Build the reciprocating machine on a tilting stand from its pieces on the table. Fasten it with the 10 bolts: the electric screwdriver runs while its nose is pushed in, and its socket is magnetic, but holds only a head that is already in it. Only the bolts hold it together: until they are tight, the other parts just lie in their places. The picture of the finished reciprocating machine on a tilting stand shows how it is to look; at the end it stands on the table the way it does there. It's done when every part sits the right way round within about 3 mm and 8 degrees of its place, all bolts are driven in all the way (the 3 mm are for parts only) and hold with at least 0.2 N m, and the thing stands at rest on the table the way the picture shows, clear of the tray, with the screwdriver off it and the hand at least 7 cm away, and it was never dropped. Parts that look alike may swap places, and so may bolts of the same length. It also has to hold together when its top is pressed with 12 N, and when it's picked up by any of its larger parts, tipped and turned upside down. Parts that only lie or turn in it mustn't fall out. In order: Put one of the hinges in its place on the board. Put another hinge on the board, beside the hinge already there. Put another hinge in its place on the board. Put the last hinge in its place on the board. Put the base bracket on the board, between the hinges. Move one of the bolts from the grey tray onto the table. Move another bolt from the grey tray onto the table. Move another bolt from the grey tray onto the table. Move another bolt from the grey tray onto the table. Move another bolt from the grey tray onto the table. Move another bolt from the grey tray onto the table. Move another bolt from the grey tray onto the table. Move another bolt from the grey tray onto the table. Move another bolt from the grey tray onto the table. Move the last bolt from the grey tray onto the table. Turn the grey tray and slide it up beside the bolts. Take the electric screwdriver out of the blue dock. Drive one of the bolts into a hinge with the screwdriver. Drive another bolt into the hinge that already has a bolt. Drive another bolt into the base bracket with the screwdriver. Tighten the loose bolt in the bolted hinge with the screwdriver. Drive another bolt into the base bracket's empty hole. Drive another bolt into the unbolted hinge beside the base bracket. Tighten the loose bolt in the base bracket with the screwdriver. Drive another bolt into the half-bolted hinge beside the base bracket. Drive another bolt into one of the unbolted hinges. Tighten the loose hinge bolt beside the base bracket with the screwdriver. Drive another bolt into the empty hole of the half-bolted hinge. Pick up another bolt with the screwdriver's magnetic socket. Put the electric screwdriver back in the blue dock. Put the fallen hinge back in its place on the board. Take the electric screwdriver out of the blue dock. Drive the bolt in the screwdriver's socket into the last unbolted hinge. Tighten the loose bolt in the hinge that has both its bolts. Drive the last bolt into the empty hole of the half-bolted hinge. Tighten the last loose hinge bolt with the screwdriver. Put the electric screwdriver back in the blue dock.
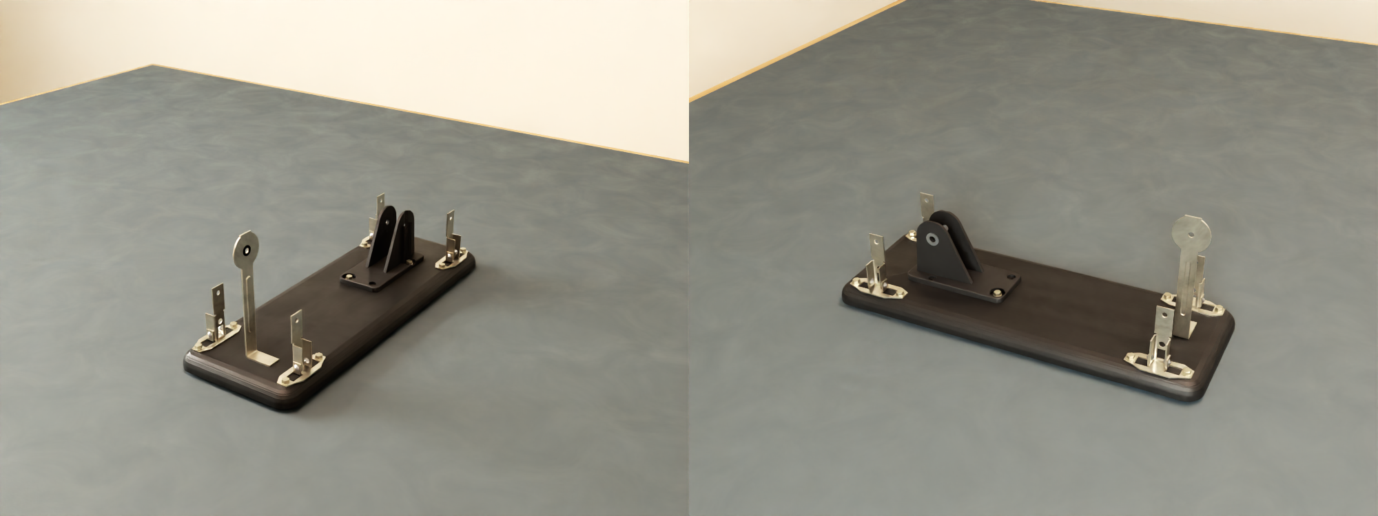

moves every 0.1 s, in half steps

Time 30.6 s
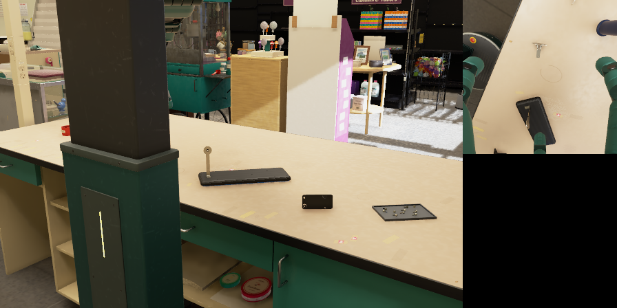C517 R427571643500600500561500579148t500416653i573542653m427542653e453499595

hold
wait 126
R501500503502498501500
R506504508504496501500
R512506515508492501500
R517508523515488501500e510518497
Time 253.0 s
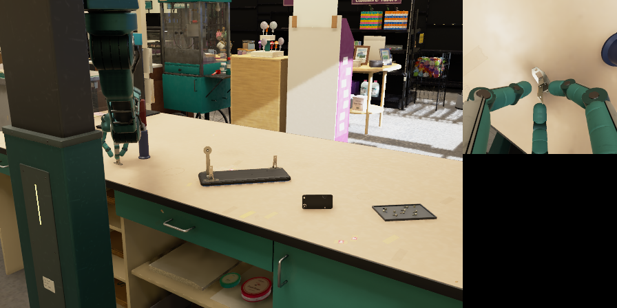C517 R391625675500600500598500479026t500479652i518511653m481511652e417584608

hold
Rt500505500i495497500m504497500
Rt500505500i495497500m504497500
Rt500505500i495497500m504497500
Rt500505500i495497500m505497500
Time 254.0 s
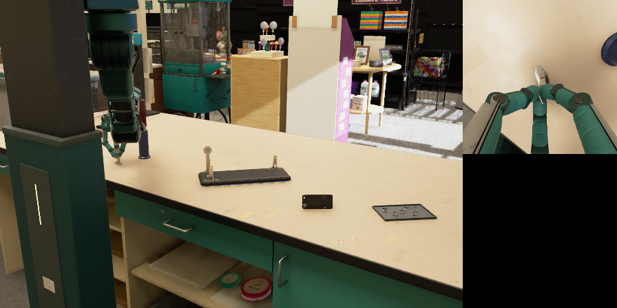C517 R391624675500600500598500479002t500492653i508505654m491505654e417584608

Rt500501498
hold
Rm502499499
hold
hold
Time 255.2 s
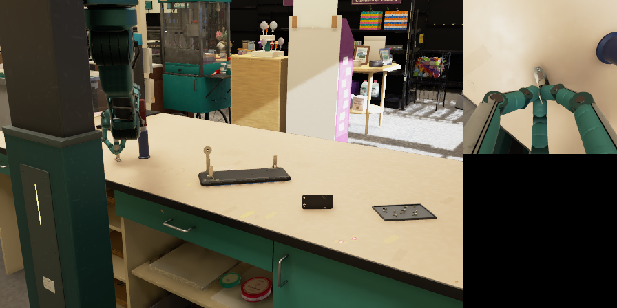C517 R391620676500600500598500479002t500491652i508505653m492505652e417580609

R501450498e501448498
R500440500e500440500
R500434500e501430498
R500430500e501420496
R500428500e500412494
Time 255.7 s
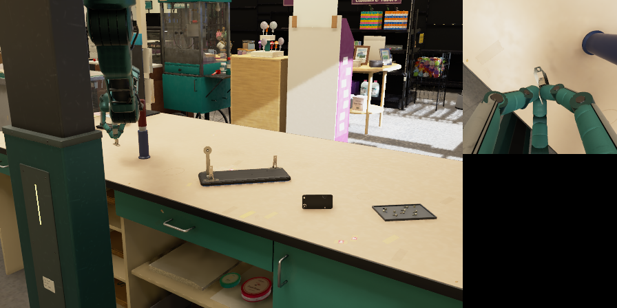C517 R391604676500600500598500479002t500491652i508505653m492505652e417567610

R501428498e501404490
R501430498e503398486
R501436498e502396484
R501444498e503396480
R500452500e504400478
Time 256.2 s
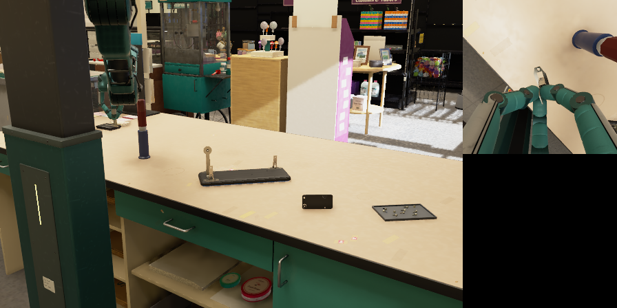C517 R391586675500600499598500479002t500491652i508505653m492505652e416553611

R500462500e504406478
R501472498e502418475
R501486498e504434478
R501496498e503452480
Re502468484
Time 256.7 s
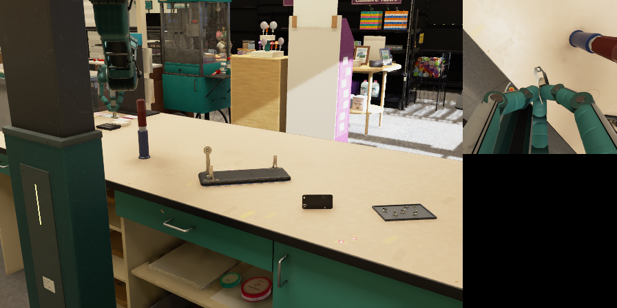C517 R391580676500600499598500479002t500491652i508505653m492505652e417542610

hold
hold
Ri496497498
Ri496497498
Ri496497498
Ri497497498
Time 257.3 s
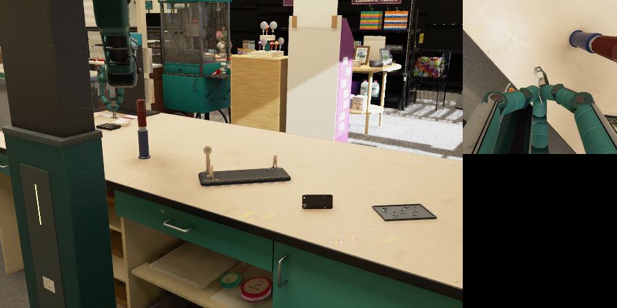C517 R391580675500600500598500479002t500491652i508504653m491505652e417540608

hold
hold
R513502494500506500500
R532506488498516499500i496497498
R553510483498526499500i496497498
R569512478498532499500i496497498
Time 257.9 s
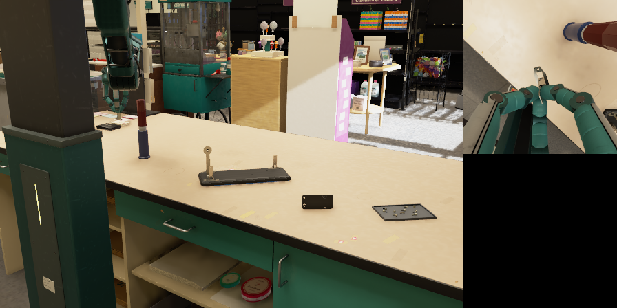C517 R397581673500600499595500468002t500491652i508504653m491505652e420543605

R580516473496536501500i497497498
R582518472496538501500i497497498
R584518472496540499500i497497498
R582518472496540499500
R582518472496538499500
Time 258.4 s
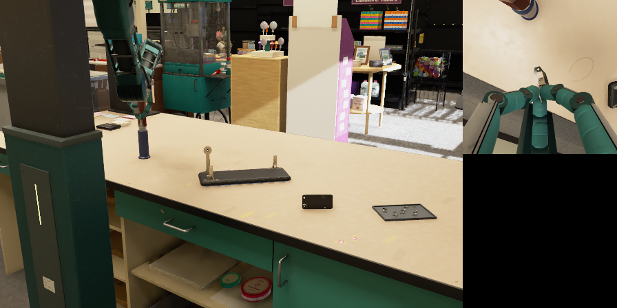C517 R419586666499600496578498437002t500491652i508504653m491505652e428549595

R580520473496538499500
R580520473494538498500
R582518472496538499500
R584520472497538497500
R586520473499540497500
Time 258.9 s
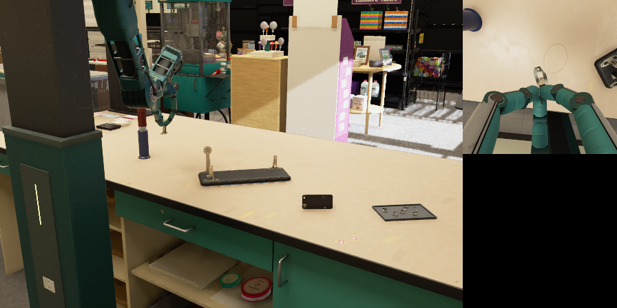C517 R441591659498600493551495414002t500491652i508504653m491505652e434553587

R588520472499540497500
R589518470499538497500
R590520468499538497500
R589520470499538497500
R589520470499538497500
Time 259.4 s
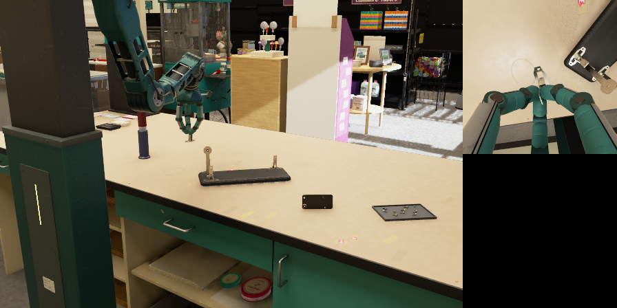C517 R465596651496600493517494402002t500491652i508504653m491505652e439554581

R591522471501540498500
R591522471501540498500
R589522470499538497500
R592520469499538497500
R594520468501538496500
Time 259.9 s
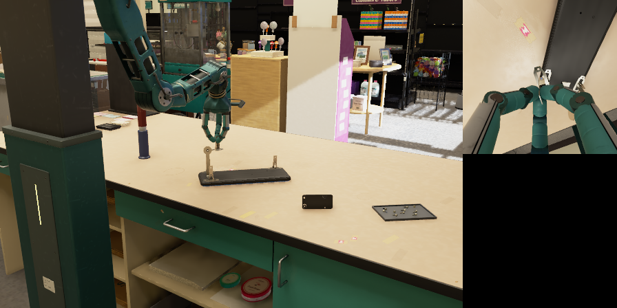C517 R490602643494600494480493402002t500491652i508504653m491505652e446553579

R599520467502538494500
R599522465502538494500
R601522466502538494500i497497498
R600522463501540496500
R601520466502540494500
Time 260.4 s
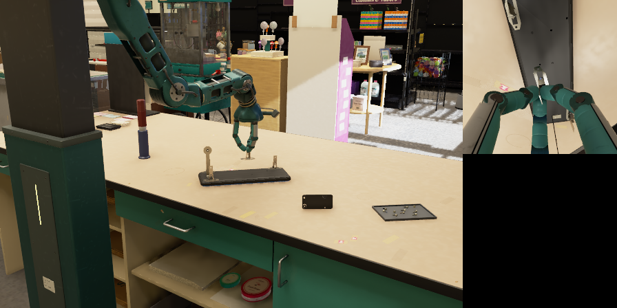C517 R517608634496600498447496416002t500491652i508504653m491505652e457549580

R601520468502538494500
R596520468502536494500
R587520469502534494500
R563524478501524496500
R535530491501514496500
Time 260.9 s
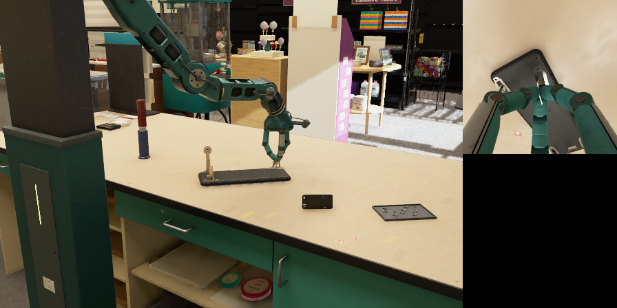C517 R540614626499600500423499436002t500491652i508504653m491505652e472539582

R511524498
R502512501
R499502502
hold
Rm502498499
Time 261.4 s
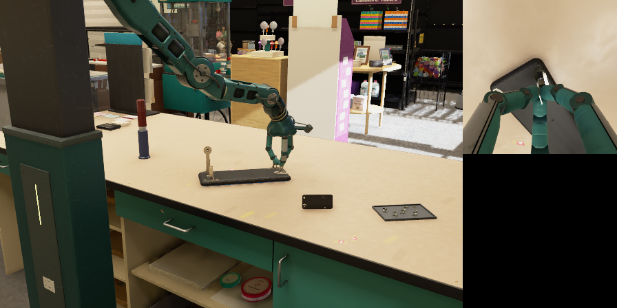C517 R542618626500600501422500438002t500491652i508504653m491505652e474537583

Rm502498499
Rm502498499
Rm502498499
Rm502498499
Rm502498499
Rm502498499
Rm502498499
Rm502498499
Rm502498499
Rm502498499
Rm502498499
Rm502498499
Rm502498499
Rm502498499
Rm502498499
Rm502498499
Rm502498499
Rm502498499
Rm502498499
Rm502498499
Rm502498499
Rm502498499
Rm502498499
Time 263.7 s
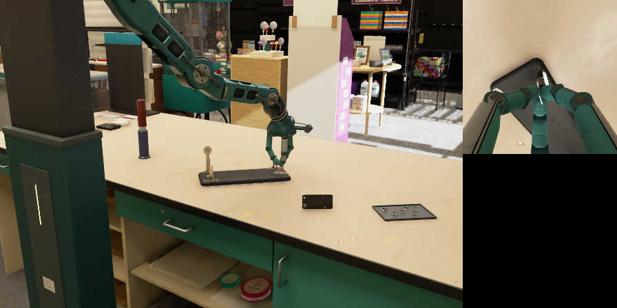C517 R542618626500600501422500438002t500491652i508504653m492505653e474538583

Rm502498499
Rm502498499
Rm502498499
Ri497497498m502498498
Ri497497498m502498498
Ri497497498m502498499
R500500500500496500500i497497498m502498499
R500502500500494500500i497497498m502498499
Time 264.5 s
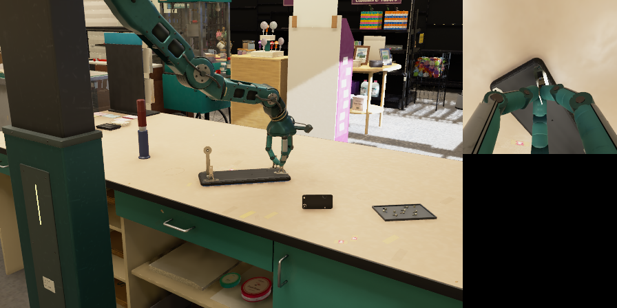C517 R542618626500600501423500436002t500491652i508504653m492505652e474537583

R501502498500492500500i497497498m502498499
R499500497500490500500i497497498m502498499
R498500499500490500500i497497498m502498499
R498502499500492500500i497497498m502498499
R501502498500492500500m502498499
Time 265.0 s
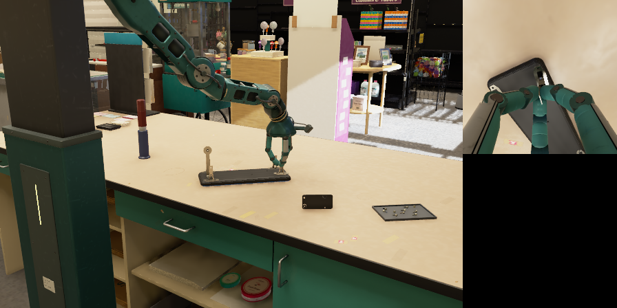C517 R542618625500600500428500431002t500491652i508504653m492505653e475537583

R501502498500490500500m502498499
R501502498500490500500m502498499
R500502500500492500500m502498499
R500502500500492500500i497497499m502498499
R500502500500492500500i497497499m502498499
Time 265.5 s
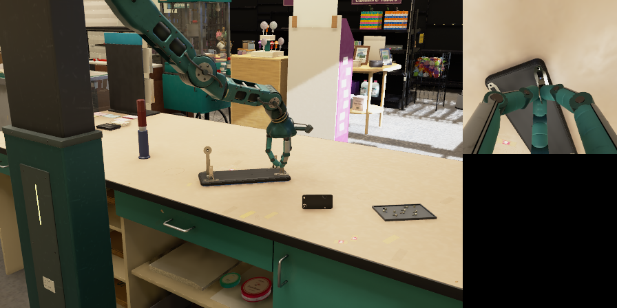C517 R542619625500600500434500425002t500491652i508504653m492505653e476536582

R498502499500490500500i497497498m502498498
R499502497500490500500i497497498m502498499
R499504497499492502500i497497498m502498499
R500506500500494500500i497497498m502498499
R502504501500496500500i497497498m502498499
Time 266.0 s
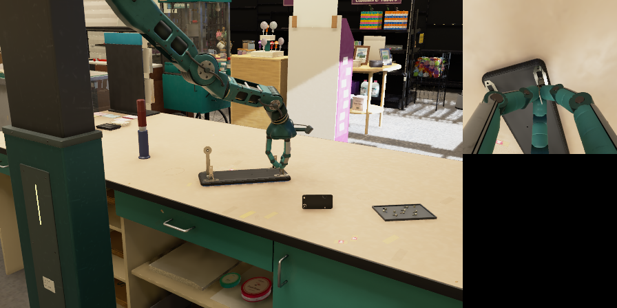C517 R542620625500600500440500420002t500491652i507504653m492505653e478535582

Ri497497498m502498499
Ri497497498m502498499
Ri497497498m502498499
Ri497497498m502497499
Ri497497498m502497499
Ri497497498m502497499
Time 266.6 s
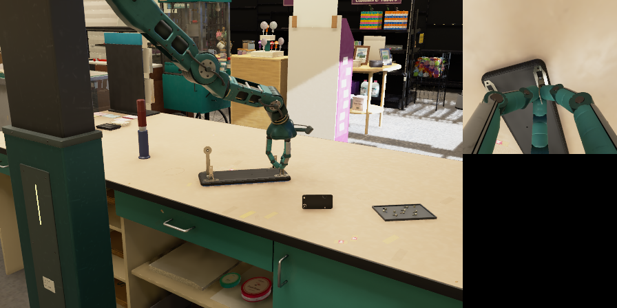C517 R542620625500600500440500420001t500491652i507504653m492505653e478534583

Ri497497498m502498498
Rt500501500i498498499m501499499
Rt500501500i499500500m500499500
Rt500499500i501500500m499500500
Rt500498500i501501500m499501500
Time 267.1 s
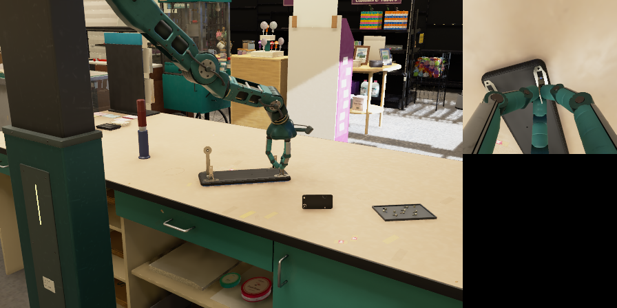C517 R542620625500600500440500420003t500491652i508505654m491505653e478534583

Rt500497500i502501500m498501500
Rt500497500i503501500m497502500
Rt500493500i507504499m493504500
Rt500493500i507504499m493504500
Rm495503500
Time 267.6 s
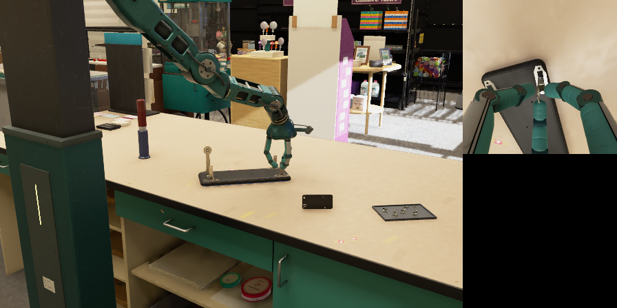C517 R542620625500600500440500420016t500484652i514508652m486508653e478534583

Rt500497500
hold
hold
R500494500
R500482500
R498470499
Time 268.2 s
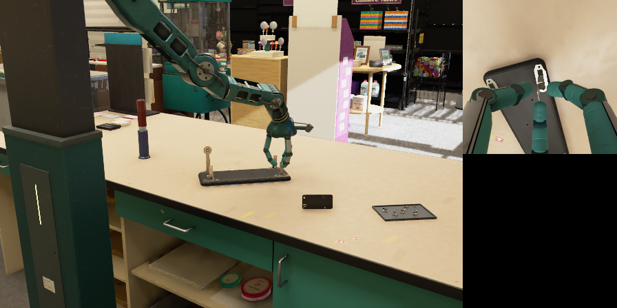C517 R542617625500600500440500420022t500481652i516510652m483510653e477536582

R499464502
R498472499
R500484500
hold
hold
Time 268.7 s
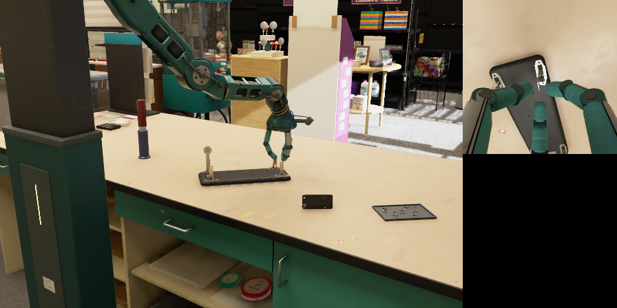C517 R542612625500600500440500420022t500481652i516510652m483510653e475538581

hold
hold
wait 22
R500502500500504500500
R501506503500510500500
R501508503500514500500
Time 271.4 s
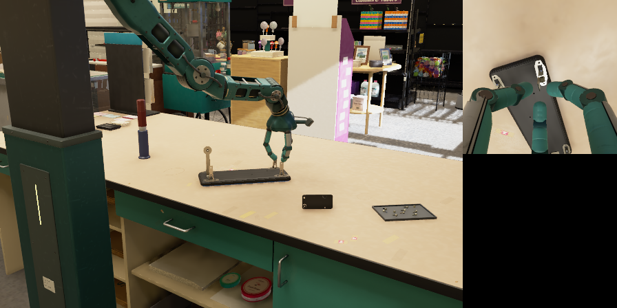C517 R542613625500600500436500423022t500481652i516510652m483510653e475538581

R501508503501516498500
R502510501500518500500
R502510501500518500500
R502508501500518500500
R500510500500518500500
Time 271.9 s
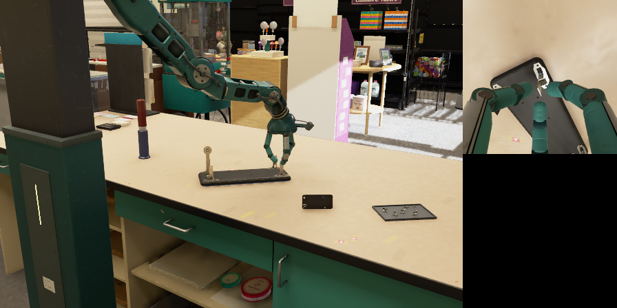C517 R542616625500600500426500433022t500481652i516510652m483510653e474538582

R501508503497512497500
R501508503492504493500
R501510504492502493500
R501516503495504496500
R502516501501508503500
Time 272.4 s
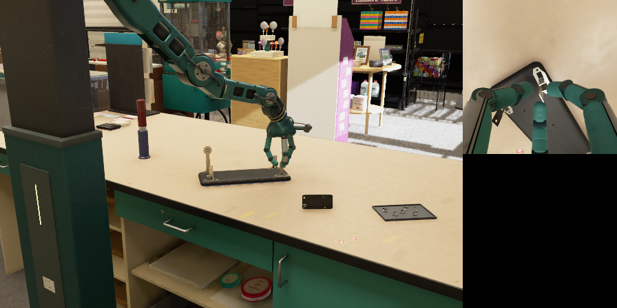C517 R543619626503600496421500439022t500481652i517510652m483510653e475536585

R503510497510512508500
R504502495511512506500
hold
hold
hold
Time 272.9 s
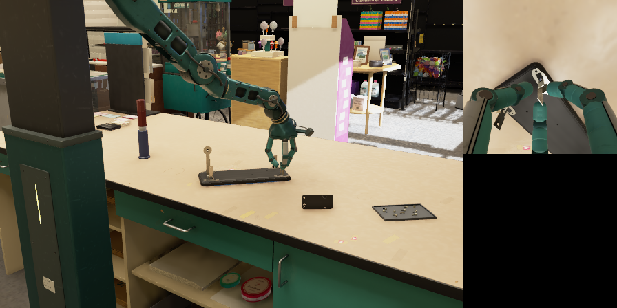C517 R543620625500600501417500444022t500481652i517510652m483510653e477535585

Rt500505500i496498500m505497500
hold
Rt500505500i496498500
Rt500505500i495497500m505497500
R500500500t500505500m505497500
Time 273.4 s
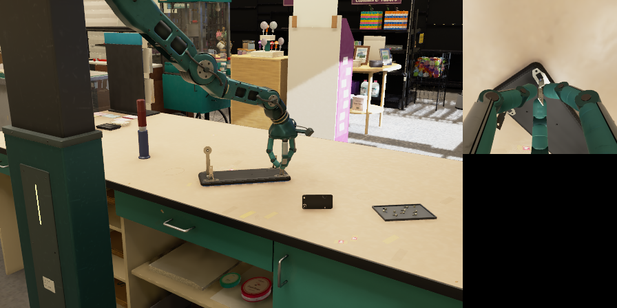C517 R543620625500600501417500444009t500488652i511507653m489506653e477535585

Rt500505500i495497500m505497500
Rt500505500i495497500m505497500
Rt500505500i495497499m505497499
Rt500502499i497498498m504498498
hold
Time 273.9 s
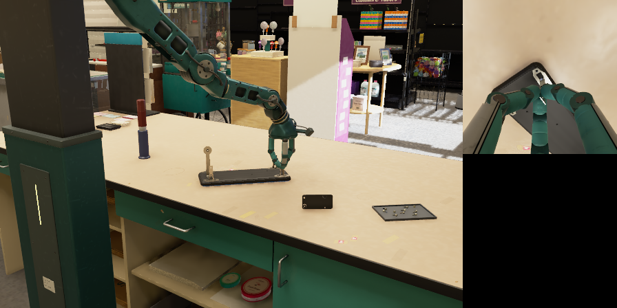C517 R543620625500600501417500444001t500492653i509505654m493504654e477535585

hold
hold
Rm502499498
hold
hold
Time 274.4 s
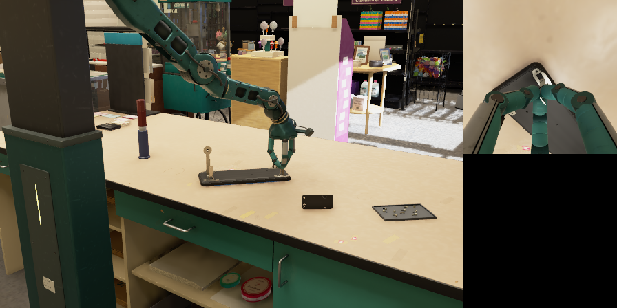C517 R543620625500600501417500444002t500491652i509505653m493504652e477535585

hold
hold
R497496503498496499500
R495492502496488499500
R495492502498486499500i497498498
R497492501502492501500
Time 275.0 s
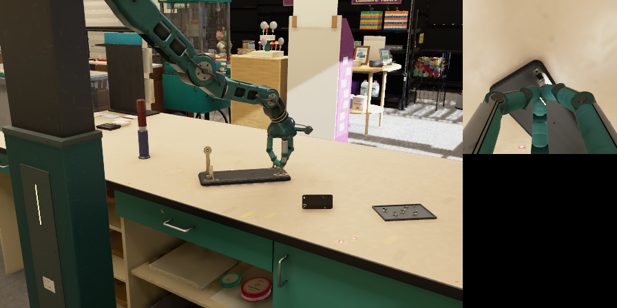C517 R542619626500600499421500439002t500491652i509505653m493504652e475536584

R498496499504496501500
hold
Rm502499499
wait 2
R500498500
hold
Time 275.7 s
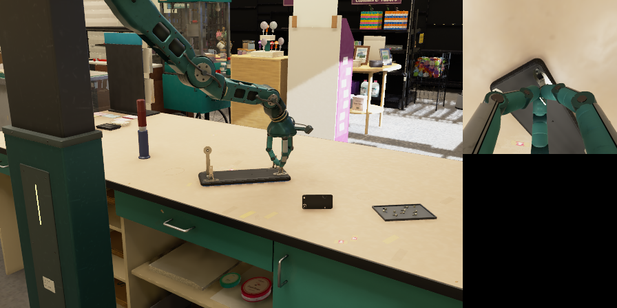C517 R542618626500600501422500437002t500491652i509505653m493504652e475537583

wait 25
Ri497497498
hold
hold
R502502501500504500500
R503506499500508500500
R503508499500508500500
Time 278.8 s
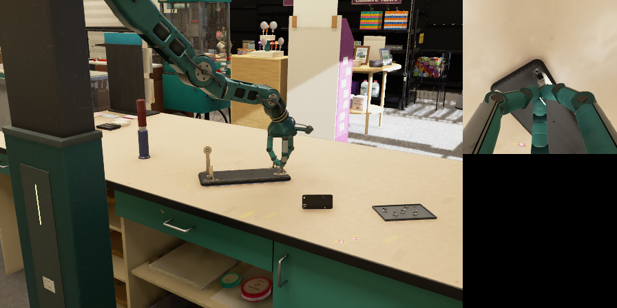C517 R542619626500600501421500439002t500491652i509505653m493504652e475536584

R502510501500506500500t500502499
R500506500
hold
hold
R500500500
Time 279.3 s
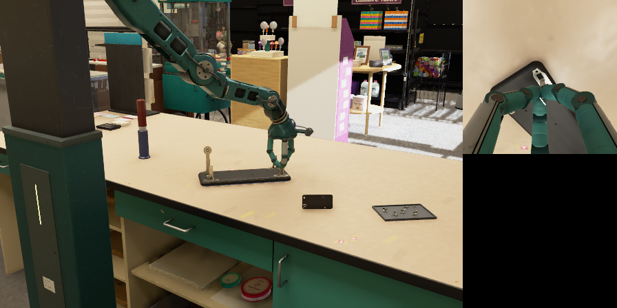C517 R542620626500600501419500441002t500491652i509505653m493504652e476535584

hold
hold
hold
hold
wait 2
Rt500501499i498498499
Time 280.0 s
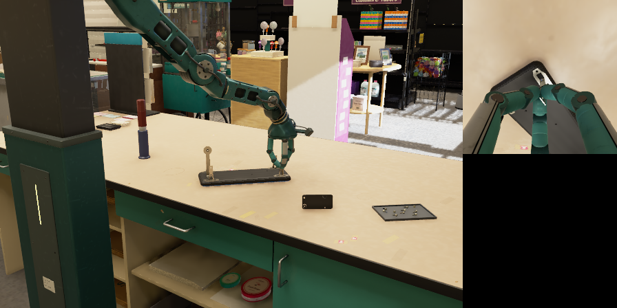C517 R542620626500600501419500441002t500491652i509505653m493504652e476535584

Ri499499500m501500500
Rt500499500i501500500m499500500
Rt500499500i501501500m499501500
Rt500498500i502501499m498501499
Rt500497500i502501500m497502500
Rt500494500i505503500m494503500
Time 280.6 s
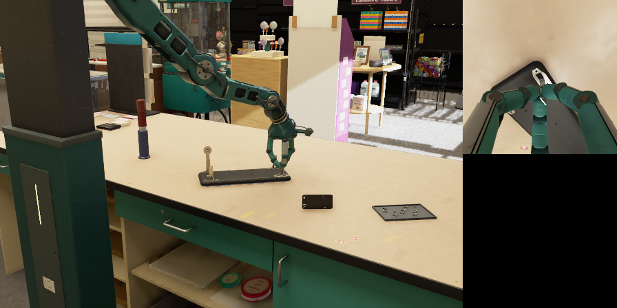C517 R543620626500600501419500441006t500489652i511506652m491505652e476535584

Rt500492500i506504500m492504500
hold
hold
R500498500
R500484500497496497500
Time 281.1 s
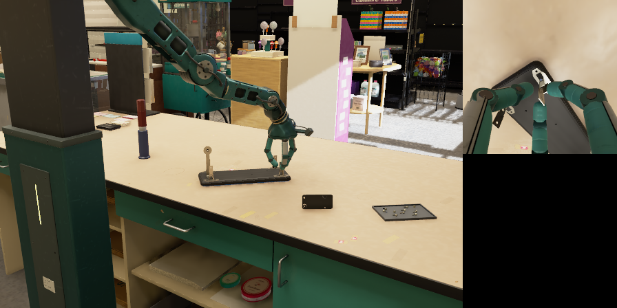C517 R543620626500600501419500441022t500481652i517510652m483510652e476535584

R500470500495492496500
R498466499498498499500
R500468500501504503500
R501482498503504503500
R501494498
